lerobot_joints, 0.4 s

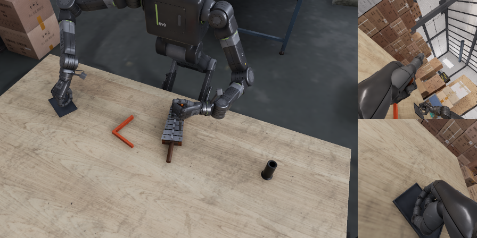R joints 72 67 -99 96 -140 40 -115, 502 -388 15, 0 0 -100, 99 -14 0, 0, tips 18 39 106, 19 52 108, 7 44 65, -10 42 57, -22 41 52. L joints 6 30 -2 103 124 -48 10, 445 161 236, -8 -98 17, -99 6 -10, 0, tips 68 -94 79, 22 -33 69, 5 -29 60, -12 -28 58, -29 -50 72. Torso joints 285. Base. Camera 1167 517 1083, -58 -25 -77, -40 91 1
{"right_j1.pos": 72.2, "right_j2.pos": 67.0, "right_j3.pos": -99.0, "right_j4.pos": 96.2, "right_j5.pos": -139.7, "right_j6.pos": 40.1, "right_j7.pos": -115.2, "right_grip.pos": 0, "right_thumb_x.pos": 17.7, "right_thumb_y.pos": 38.8, "right_thumb_z.pos": 106.3, "right_index_x.pos": 19.2, "right_index_y.pos": 52.4, "right_index_z.pos": 107.9, "right_middle_x.pos": 6.5, "right_middle_y.pos": 44.5, "right_middle_z.pos": 64.7, "right_ring_x.pos": -10.1, "right_ring_y.pos": 42.2, "right_ring_z.pos": 57.3, "right_little_x.pos": -21.7, "right_little_y.pos": 41.0, "right_little_z.pos": 52.4, "left_j1.pos": 6.3, "left_j2.pos": 30.4, "left_j3.pos": -1.6, "left_j4.pos": 102.9, "left_j5.pos": 124.3, "left_j6.pos": -47.7, "left_j7.pos": 9.6, "left_grip.pos": 0, "left_thumb_x.pos": 68.4, "left_thumb_y.pos": -93.7, "left_thumb_z.pos": 79.2, "left_index_x.pos": 21.5, "left_index_y.pos": -32.7, "left_index_z.pos": 69.0, "left_middle_x.pos": 4.8, "left_middle_y.pos": -29.1, "left_middle_z.pos": 60.4, "left_ring_x.pos": -11.7, "left_ring_y.pos": -27.6, "left_ring_z.pos": 58.2, "left_little_x.pos": -29.4, "left_little_y.pos": -49.8, "left_little_z.pos": 72.5, "t1.pos": 284.8, "forward.pos": 0.0, "left.pos": 0.0, "turn_left.pos": 0.0}

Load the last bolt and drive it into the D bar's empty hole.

{"right_j1.pos": 72.8, "right_j2.pos": 64.0, "right_j3.pos": -98.8, "right_j4.pos": 98.0, "right_j5.pos": -144.8, "right_j6.pos": 54.7, "right_j7.pos": -94.7, "right_grip.pos": 0, "right_thumb_x.pos": 18.3, "right_thumb_y.pos": 41.7, "right_thumb_z.pos": 104.8, "right_index_x.pos": 20.1, "right_index_y.pos": 47.6, "right_index_z.pos": 104.8, "right_middle_x.pos": 6.5, "right_middle_y.pos": 44.6, "right_middle_z.pos": 64.7, "right_ring_x.pos": -10.5, "right_ring_y.pos": 41.6, "right_ring_z.pos": 57.8, "right_little_x.pos": -21.1, "right_little_y.pos": 40.2, "right_little_z.pos": 53.1, "left_j1.pos": 6.5, "left_j2.pos": 31.0, "left_j3.pos": -1.6, "left_j4.pos": 103.6, "left_j5.pos": 124.0, "left_j6.pos": -47.3, "left_j7.pos": 10.3, "left_grip.pos": 0, "left_thumb_x.pos": 64.4, "left_thumb_y.pos": -95.9, "left_thumb_z.pos": 79.6, "left_index_x.pos": 22.2, "left_index_y.pos": -35.0, "left_index_z.pos": 64.0, "left_middle_x.pos": 5.1, "left_middle_y.pos": -32.7, "left_middle_z.pos": 58.2, "left_ring_x.pos": -11.7, "left_ring_y.pos": -30.5, "left_ring_z.pos": 54.5, "left_little_x.pos": -29.4, "left_little_y.pos": -49.8, "left_little_z.pos": 71.7, "t1.pos": 281.6, "forward.pos": -0.1, "left.pos": 0.2, "turn_left.pos": 0.0}
